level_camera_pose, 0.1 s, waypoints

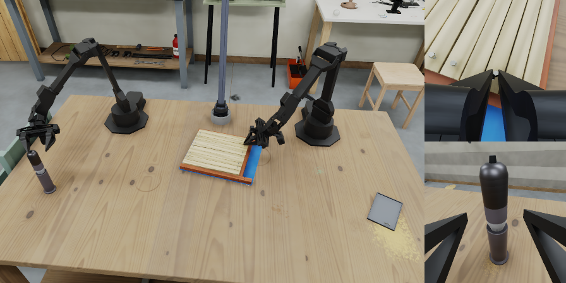R -666 840 895, 24 26 -94, -97 0 -25, 60. L 151 957 1067, -63 77 10, 2 -11 99, 6. Camera 1005, 0 66 75, 100 0 0
R334710474524526406403500475060 L538739517437577510502489599006

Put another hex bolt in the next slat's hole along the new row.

R334710474525526407403500475060 L539740517424564511499481598001
